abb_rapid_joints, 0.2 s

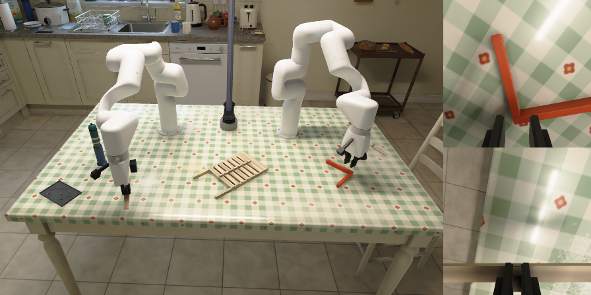R joints -10 31 6 95 -4 53 73, 653 -384 103, 0 0 -100, -97 -24 0, 7. L joints -20 3 -9 137 1 40 -85, 429 538 100, 0 0 -100, -82 -57 0, 23. Camera 1507 12 891, -82 -3 -57, -4 100 1
T_ROB_R: MoveAbsJ [-10.0,31.5,5.9,95.1,-3.9,53.5,73.3], vmax, fine, tool0;
T_ROB_R: g_MoveTo 6.7;
T_ROB_L: MoveAbsJ [-20.1,3.0,-9.4,136.8,0.9,40.1,-85.4], vmax, fine, tool0;
T_ROB_L: g_MoveTo 23.4;

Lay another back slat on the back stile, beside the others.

T_ROB_R: MoveAbsJ [-6.4,30.8,7.4,95.7,-4.8,53.6,74.2], vmax, fine, tool0;
T_ROB_R: g_MoveTo 0.1;
T_ROB_L: MoveAbsJ [-23.8,3.1,-12.7,136.5,1.1,40.4,-92.9], vmax, fine, tool0;
